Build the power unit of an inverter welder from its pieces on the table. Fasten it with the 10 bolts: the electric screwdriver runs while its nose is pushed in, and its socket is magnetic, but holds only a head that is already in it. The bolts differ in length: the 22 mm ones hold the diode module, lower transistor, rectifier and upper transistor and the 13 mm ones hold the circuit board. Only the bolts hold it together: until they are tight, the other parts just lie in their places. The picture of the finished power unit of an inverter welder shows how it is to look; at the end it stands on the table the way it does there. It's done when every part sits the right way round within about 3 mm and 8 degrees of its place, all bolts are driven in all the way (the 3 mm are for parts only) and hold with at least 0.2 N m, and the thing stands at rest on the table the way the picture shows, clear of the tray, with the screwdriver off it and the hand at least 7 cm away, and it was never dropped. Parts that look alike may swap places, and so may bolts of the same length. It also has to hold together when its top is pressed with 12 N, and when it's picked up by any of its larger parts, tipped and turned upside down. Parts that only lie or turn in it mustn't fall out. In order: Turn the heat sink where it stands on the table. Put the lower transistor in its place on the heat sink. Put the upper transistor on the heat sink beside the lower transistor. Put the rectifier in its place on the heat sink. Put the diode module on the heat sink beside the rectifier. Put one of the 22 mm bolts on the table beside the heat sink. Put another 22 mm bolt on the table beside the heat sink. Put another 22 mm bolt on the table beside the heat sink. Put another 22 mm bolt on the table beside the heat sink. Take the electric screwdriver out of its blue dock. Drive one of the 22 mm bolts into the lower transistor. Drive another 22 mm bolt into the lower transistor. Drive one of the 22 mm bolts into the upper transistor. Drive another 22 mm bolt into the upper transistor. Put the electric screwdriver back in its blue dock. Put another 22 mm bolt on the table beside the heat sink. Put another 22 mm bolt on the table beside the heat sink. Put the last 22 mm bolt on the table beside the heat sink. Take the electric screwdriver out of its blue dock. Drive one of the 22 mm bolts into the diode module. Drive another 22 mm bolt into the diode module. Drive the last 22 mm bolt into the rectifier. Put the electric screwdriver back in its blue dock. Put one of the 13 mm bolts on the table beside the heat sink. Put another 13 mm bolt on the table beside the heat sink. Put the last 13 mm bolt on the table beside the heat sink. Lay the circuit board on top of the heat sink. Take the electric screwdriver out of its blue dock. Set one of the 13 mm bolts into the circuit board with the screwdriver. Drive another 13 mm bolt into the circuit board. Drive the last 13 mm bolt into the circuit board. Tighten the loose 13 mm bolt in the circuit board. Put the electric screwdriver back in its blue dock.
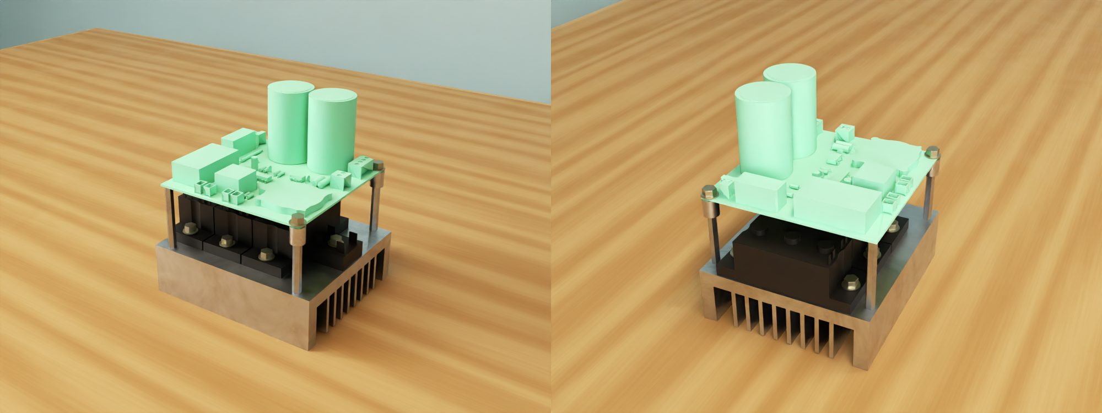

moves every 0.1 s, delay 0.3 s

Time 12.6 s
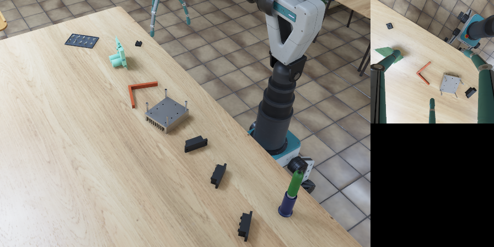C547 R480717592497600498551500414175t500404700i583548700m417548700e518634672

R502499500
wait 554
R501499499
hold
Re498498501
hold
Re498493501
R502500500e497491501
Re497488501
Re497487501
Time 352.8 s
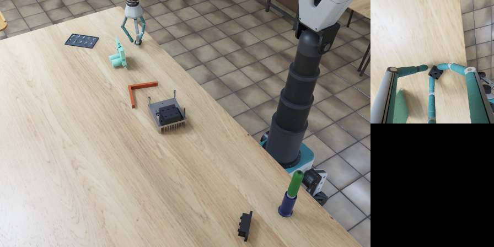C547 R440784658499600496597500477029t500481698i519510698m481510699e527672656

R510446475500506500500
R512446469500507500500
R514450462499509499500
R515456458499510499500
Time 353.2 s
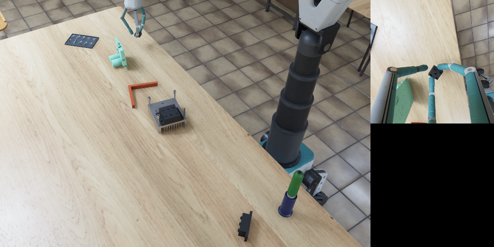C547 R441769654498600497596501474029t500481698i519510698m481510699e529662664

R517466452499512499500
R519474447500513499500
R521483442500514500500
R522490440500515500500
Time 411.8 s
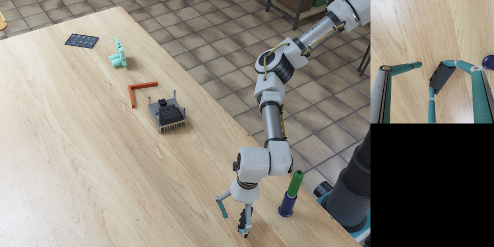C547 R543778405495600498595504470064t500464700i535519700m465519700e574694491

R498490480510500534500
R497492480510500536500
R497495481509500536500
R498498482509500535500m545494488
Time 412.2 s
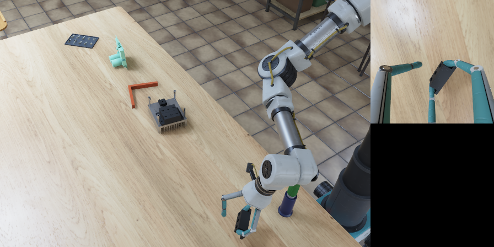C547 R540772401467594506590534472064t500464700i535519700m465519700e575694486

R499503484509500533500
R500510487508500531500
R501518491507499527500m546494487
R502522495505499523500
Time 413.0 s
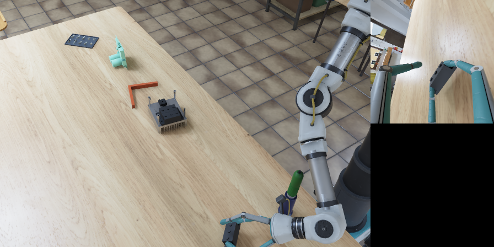C547 R534773393414547521544588485065t500464700i535520700m465519700e599699458

R506506499500500501500
R506504499
R506503499
R505503500m546494487
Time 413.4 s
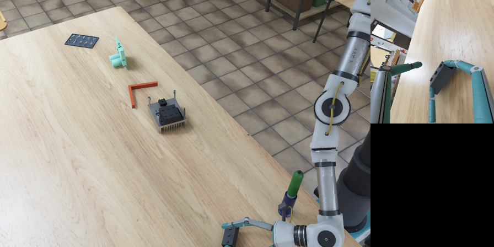C547 R535777392411540521538592486065t500464700i535520700m465519700e610701452

R504503500
Rm546495487
hold
Ri453495487
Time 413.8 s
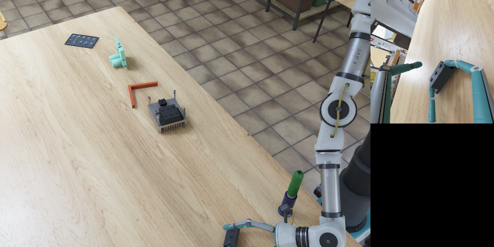C547 R536778392411539522537592486064t500464700i535519700m465519700e614702450

hold
hold
Rt500498500i455496488m545497488
Rt500494500i458499489m542499489
Rm541500489
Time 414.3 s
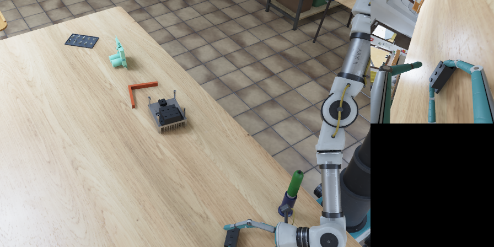C547 R536778392411539522537592486064t500464700i535519700m465519700e615702450

Ri459499489
Rm540500489
Ri460500490
Rt500501500i459499490
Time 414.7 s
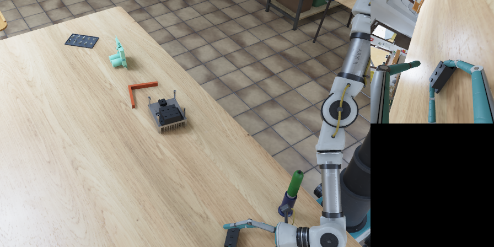C547 R536778392411539521537592486068t500458700i535520700m465519700e615702450

R501500501t500496500i464502491m536503491
Ri465503491m535504492
Ri466503491m534504492
Ri467502492m533503492
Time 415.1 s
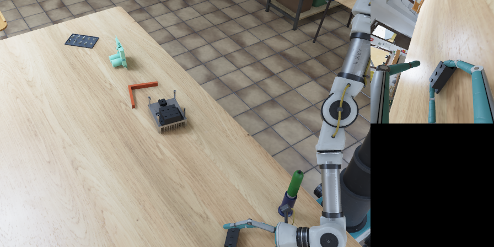C547 R536778392411539522537592486069t500458700i535520700m465520699e615702450

Rm532502493
Ri468501493m531502493
Ri469501494m530501494
Ri470501494m529501494
Ri471501494m528501494
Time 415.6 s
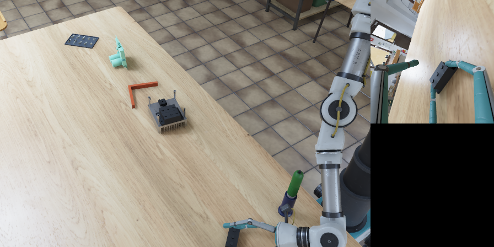C547 R536778392411539521537592486074t500454700i536523699m465523699e614702450

Rm527502495
Ri472501495m526502495
Ri473501495m525502496
Ri474501496m524502496
Ri475501496m523502496
Ri476501496m522502497
Ri477501496
Ri478501497m521502497
Ri479501497m520502497
Rm519502498
Ri480501498m518502498
Ri481501498m517502498
Ri482501498m516501498
Ri483501498m515501499
Ri484501498
Ri485501498m514502499
Rm513501499
Ri486501499m512501499
Ri487501499m511501499
Ri488501499m510501499
Ri489501499m509501499
hold
R500500501i490501499m508502499
Ri491501499m507502499
Ri492501499m506502499
Ri493501500m505501500
Rt500501500m506501500
Rt500495500i498503500m500503500
Ri499504500m499504500
R500499501i501504500m498504500
Ri502502500m498502500
Ri503501500m497501500
Ri504499500m496499500
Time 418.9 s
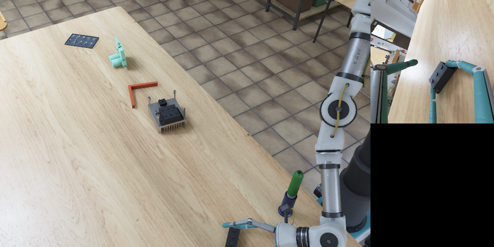C547 R536778392411540522538592486081t500450700i537525699m462526699e614702450

R502498500i505498500m496498500
hold
hold
hold
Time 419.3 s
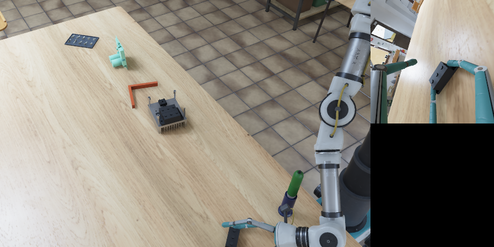C547 R536778392411540522538592486086t500449699i541526700m458527699e614702451

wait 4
R500499501500500497500
R499498501499500493500
R496496502497500487500
R493494503495500481500
R490491503493500476500e443486531
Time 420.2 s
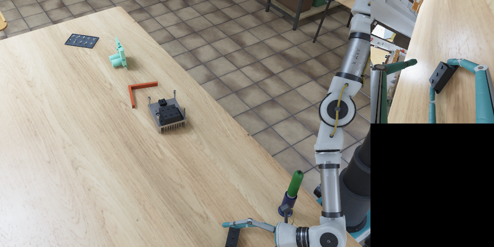C547 R536778392411540521538591486088t500449699i543525699m457525699e613702451

R489491504492500472500
R489491503491500469500
R490493503491500468500
R490495502491500468500
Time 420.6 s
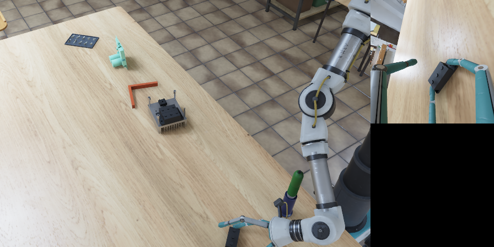C547 R535779392421558519555582482088t500449699i543525699m457525699e598700459

R490497502492500468500
R491500502492500468500
R491501502492500469500
R492501501491500471500
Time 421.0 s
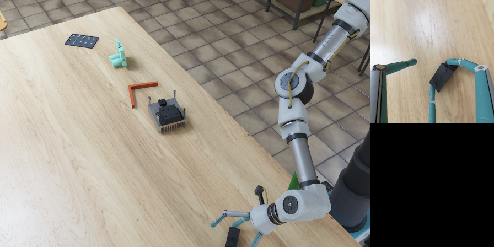C547 R533780393446584512580555475088t500449699i543525699m457525699e584695470

R493502502492500475500
R496501501494500481500
R498500501496500487500
hold
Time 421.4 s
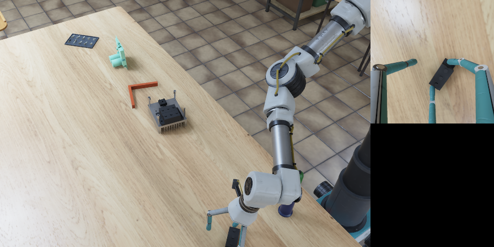C547 R532782393479598503593521471088t500449699i543525699m457525699e578690473

hold
hold
hold
hold
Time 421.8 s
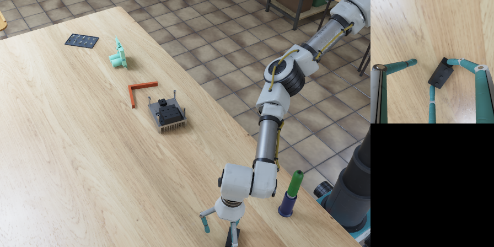C547 R532783393498600497596502471088t500449699i543525699m457525699e577688472

hold
R501499500
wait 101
R502499500
R502500500500501499500
R503501499
R503501499
R503500499
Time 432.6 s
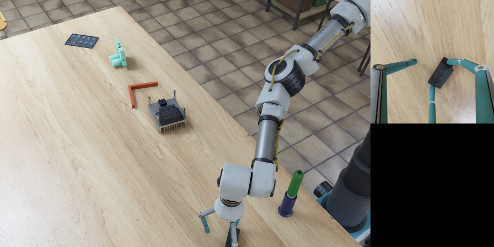C547 R532783393498600497596501471088t500449699i543525699m457525699e577688472

R503500500
hold
hold
hold
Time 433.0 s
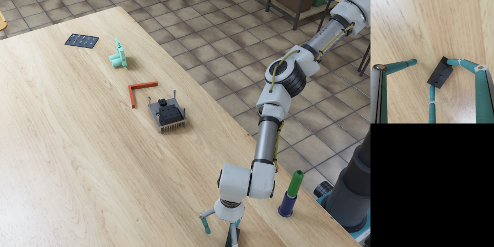C547 R533784393499600497595500470088t500449699i543525699m457525699e577688471

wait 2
Rt500501500i498499500m502499500
R502498500t500506500i493496500m507495500
R503498500t500511499i487492499m513492499
Rt500513498i485491498m515491498
R503499500t500508499i489494498m511494498
R503499499t500497501i500502500m501502500
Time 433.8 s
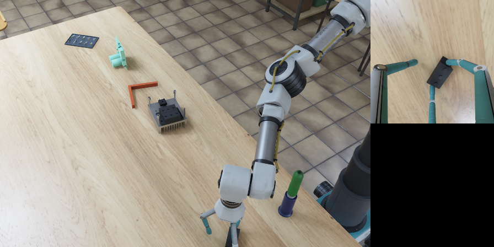C547 R533784393499600497595500470078t500454699i539522699m461522699e578688471

R504498499t500500501i495501500m504501500
R504498499t500499501i496502501m504502501
Ri497501500m502501500
Rt500504499i492498499m508498499
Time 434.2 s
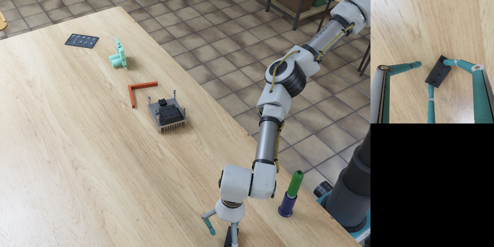C547 R533784393499600497595500470069t500460699i537519699m463519699e578688471

R502499500t500509498i487494497m514494497
Rt500510498i484493497m516493497
hold
Rt500494502i495502501m505502501
